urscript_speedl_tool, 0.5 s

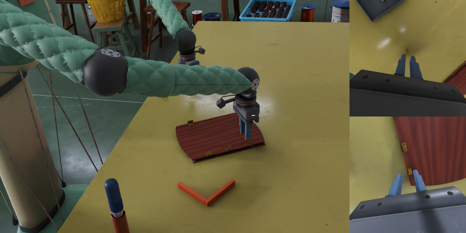R 177 824 1150, 0 100 -1, -28 1 96, 30. L 0 844 1576, 5 99 -11, 48 -12 -87, 13. Camera 1655, -5 54 84, 100 9 0

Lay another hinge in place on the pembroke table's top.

speedl(in_tool([0.000, 0.000, 0.000, 0.00, 0.00, 0.00]), a=5) # right
rq_move(185) # right
speedl(in_tool([0.000, -0.006, 0.026, 0.00, 0.00, 0.00]), a=5) # left
rq_move(226) # left
